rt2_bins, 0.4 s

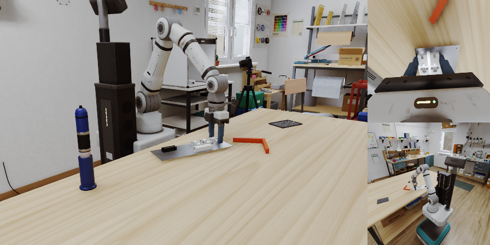R -19 -477 785, 0 0 -100, -38 -92 0, 52. Base. Camera -979 -1077 1147, 75 61 -25, 63 -78 0

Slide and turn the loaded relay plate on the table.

0 145 154 126 127 127 157 158 128 128 128
